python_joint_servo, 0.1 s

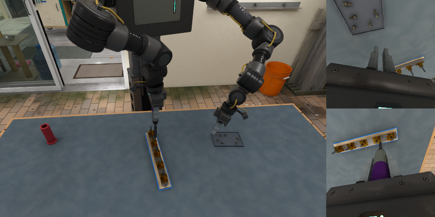R joints 90 10 -123 117 -60 -14 111, 385 -109 208, 0 0 -100, -99 13 0, 32. L joints 59 33 -96 86 -48 -9 1, 475 159 84, 0 -37 -93, 73 -64 25, 12. Torso joints 901. Camera 1005 -326 777, -71 29 -64, 37 93 1
right.servo_j([1.575, 0.178, -2.139, 2.048, -1.051, -0.247, 1.934])
right.gripper.move(0.032)
left.servo_j([1.026, 0.570, -1.671, 1.496, -0.833, -0.155, 0.014])
left.gripper.move(0.012)
torso.move(0.901)

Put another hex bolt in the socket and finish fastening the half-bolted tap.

right.servo_j([1.577, 0.180, -2.139, 2.051, -1.051, -0.246, 1.933])
right.gripper.move(0.000)
left.servo_j([1.008, 0.568, -1.620, 1.490, -0.923, -0.219, 0.332])
left.gripper.move(0.022)
